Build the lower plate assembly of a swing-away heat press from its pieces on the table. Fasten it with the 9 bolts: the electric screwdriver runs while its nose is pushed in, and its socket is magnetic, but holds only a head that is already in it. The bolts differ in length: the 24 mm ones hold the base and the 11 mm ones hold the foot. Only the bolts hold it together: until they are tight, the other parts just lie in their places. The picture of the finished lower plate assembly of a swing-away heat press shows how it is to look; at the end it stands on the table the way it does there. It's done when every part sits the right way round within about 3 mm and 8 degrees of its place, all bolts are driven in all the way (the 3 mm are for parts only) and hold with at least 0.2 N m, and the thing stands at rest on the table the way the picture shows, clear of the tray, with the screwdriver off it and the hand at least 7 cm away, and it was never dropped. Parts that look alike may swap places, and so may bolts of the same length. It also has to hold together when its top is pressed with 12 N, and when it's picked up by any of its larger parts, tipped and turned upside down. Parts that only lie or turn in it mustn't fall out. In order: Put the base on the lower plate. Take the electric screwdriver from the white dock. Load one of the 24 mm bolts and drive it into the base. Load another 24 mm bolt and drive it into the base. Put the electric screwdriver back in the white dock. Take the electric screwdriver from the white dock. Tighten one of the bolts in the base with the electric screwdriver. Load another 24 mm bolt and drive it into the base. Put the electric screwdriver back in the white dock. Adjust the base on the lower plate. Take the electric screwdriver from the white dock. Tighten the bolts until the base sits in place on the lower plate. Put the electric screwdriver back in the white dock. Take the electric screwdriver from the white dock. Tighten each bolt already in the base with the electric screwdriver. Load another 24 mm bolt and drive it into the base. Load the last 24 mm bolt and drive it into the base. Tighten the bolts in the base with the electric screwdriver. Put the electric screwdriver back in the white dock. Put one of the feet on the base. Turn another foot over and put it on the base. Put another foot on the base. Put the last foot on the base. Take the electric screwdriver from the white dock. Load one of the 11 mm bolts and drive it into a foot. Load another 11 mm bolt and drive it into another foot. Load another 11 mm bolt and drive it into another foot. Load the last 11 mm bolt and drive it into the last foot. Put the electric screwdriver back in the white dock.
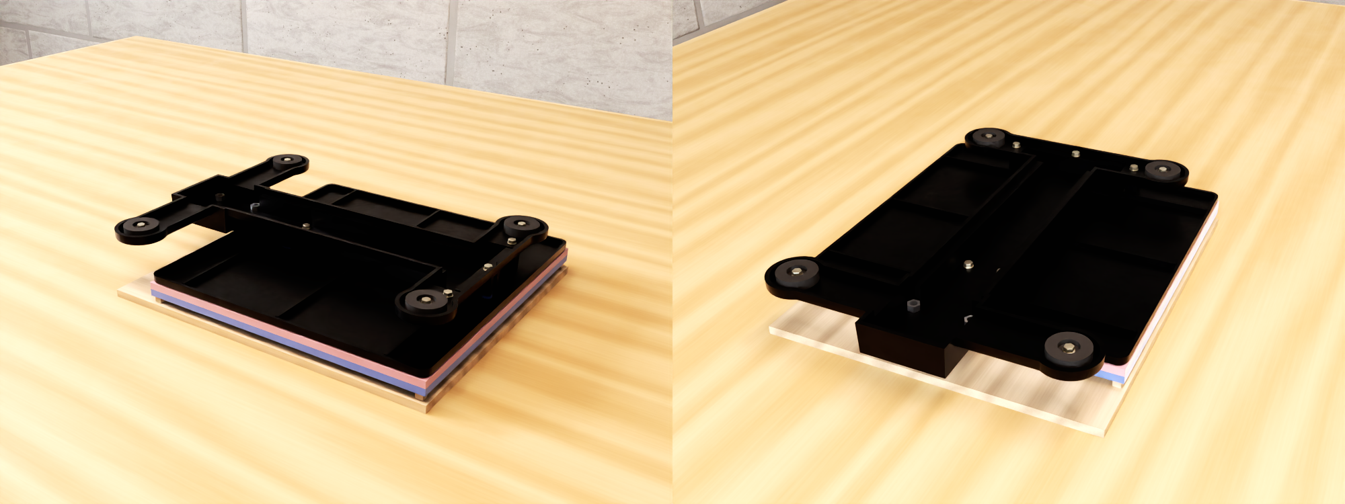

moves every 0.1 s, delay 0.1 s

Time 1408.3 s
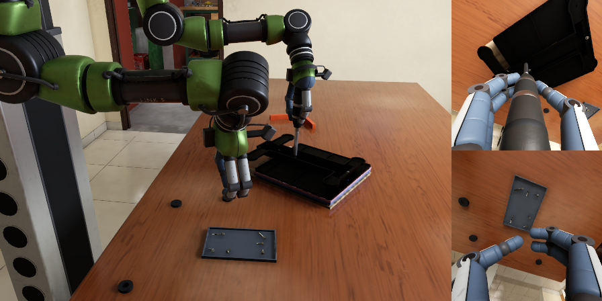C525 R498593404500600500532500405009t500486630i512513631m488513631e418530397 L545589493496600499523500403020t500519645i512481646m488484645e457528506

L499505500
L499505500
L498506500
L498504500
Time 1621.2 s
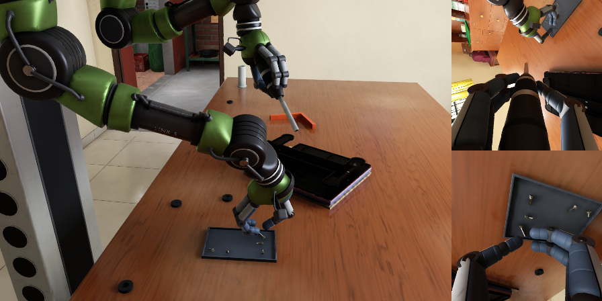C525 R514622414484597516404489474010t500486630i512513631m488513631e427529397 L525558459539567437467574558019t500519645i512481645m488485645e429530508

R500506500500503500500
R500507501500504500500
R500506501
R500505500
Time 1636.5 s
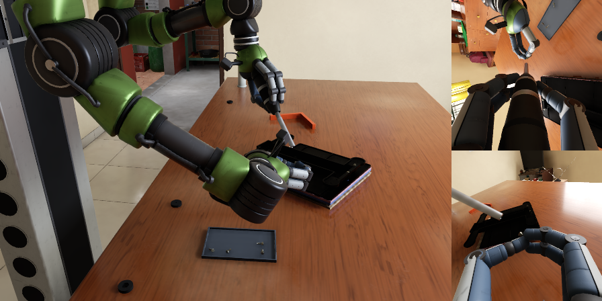C525 R535594429567534566565515426000t500495627i512504629m488504629e441526392 L523567455538568437467573559019t500519645i512481645m488485645e427530509

L499507493
L499504495
hold
L499500499
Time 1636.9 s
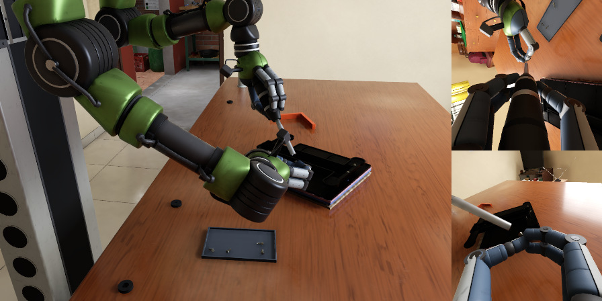C525 R535594429567534566565515426000t500495627i512504629m488504629e441526392 L523569453538568437467573559019t500519645i512481645m488485645e428530509

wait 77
L498500499
L498501497
L499503495500501499500
L500504494
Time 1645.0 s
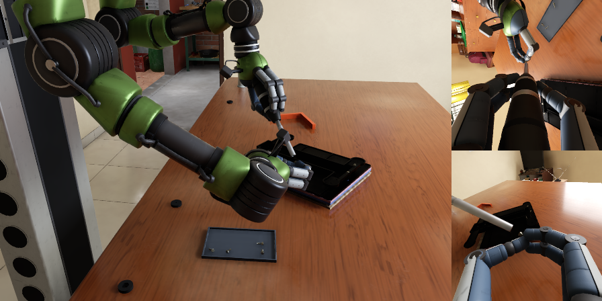C525 R535594429567534566565515426000t500495627i512504629m488504629e441526392 L523570452538568437467573559019t500519645i512481645m488485645e428530509

L501504495
L501504496500500500500
L501502497
L500501497
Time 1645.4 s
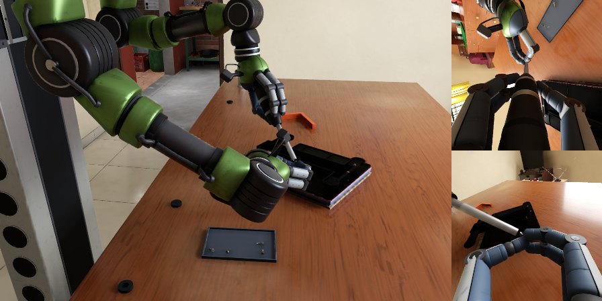C525 R535594429567534566565515426000t500495627i512504629m488504629e441526392 L523571450538568437468574559019t500519645i512481645m488485645e429530509

L500501498498497503500
L499501499496494506500
L499500500492485514500
L499500500487476524500
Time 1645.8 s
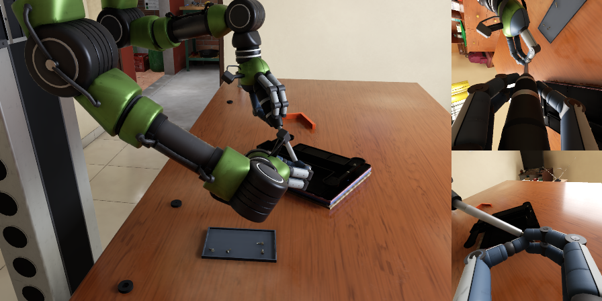C525 R535594429567534566565515426000t500495627i512504629m488504629e441526392 L524572450538567437463574556019t500519645i512481645m488485645e430530508

Rt500502500 L499499500483467532500
Rt500501500m500499500 L499499500480463537500
Rt500500501i500499500 L498500500480461539500
Rt500501500m500498500 L498499501479461539500
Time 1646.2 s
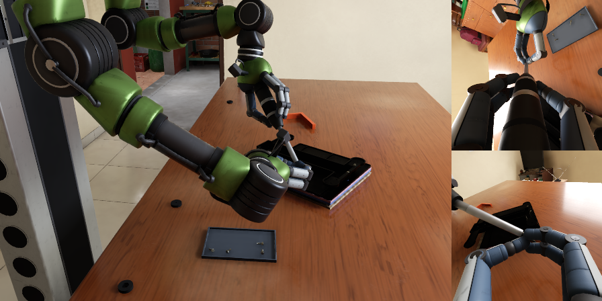C525 R535594429567534566565516426000t500496627i512504629m488504629e441526392 L524572449538568437426563524019t500519645i512481645m488485645e434530506

Rt500500501 L498499501479461539500
Rt500501500i500498499 L498499501479461539500
Rt500502499 L498499500479461539500
Ri500497499m500497499 L499499500479460539500
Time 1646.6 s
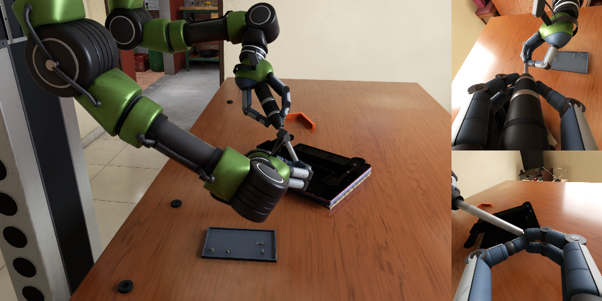C525 R535594429567534566565515426000t500495628i512505630m488504630e441526392 L523572449536569437407528477019t500519645i512481645m488485645e435530506

Rt500503498i500497498 L499499500479460539500
L499499500478460539500
Ri500497498m500497499 L499498500478460539500
Rt500503499 L499498500478460539500
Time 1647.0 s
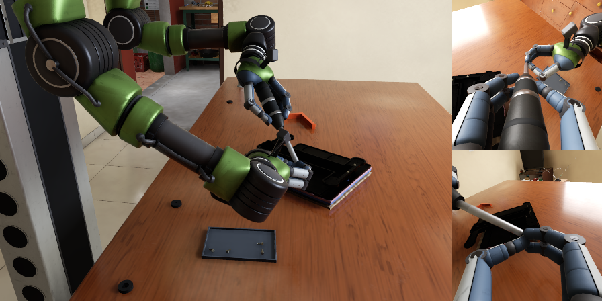C525 R535594429567534566565515426000t500496627i512504630m488504630e441526392 L523572449534569437420487442019t500519645i512481645m488485645e433530506

L499498500479460539500
L499499500479460539500
Rt500502500 L499499500479460539500
Rm500498499 L499499500479459538500
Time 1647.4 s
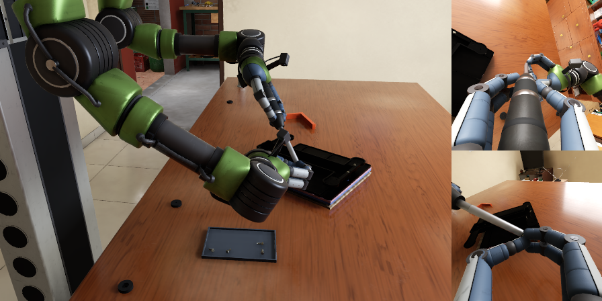C525 R535594429567534566565515426000t500497628i512504630m488504630e441526392 L524572449532568435471441424019t500519645i512481645m488485645e425529506

Rt500501500i500497499 L499499500479459538500
Ri500498499 L499499500479460538500
Rt500503498i500495497m500495498 L499499500485470528500
Rt500500499i500498499m500499500 L498500500493487512500
